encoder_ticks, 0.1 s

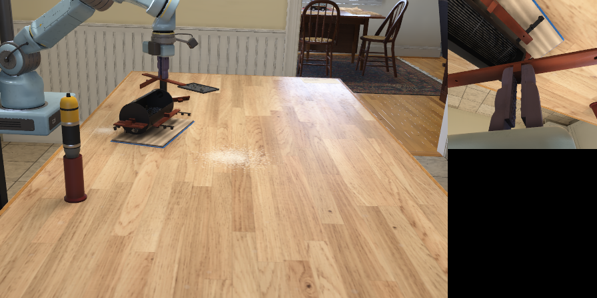R joints 13 50 -39 56 0 97 60, 621 -319 185, 1 0 -100, 72 -70 1, 7. Torso joints 405. Base. Camera 849 -1770 488, -3 94 -34, 100 5 3
2201,2622,1608,2691,2043,3154,2725,7,405,0,0,2048

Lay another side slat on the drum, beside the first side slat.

2202,2623,1609,2689,2043,3155,2725,5,405,-1,20,2047
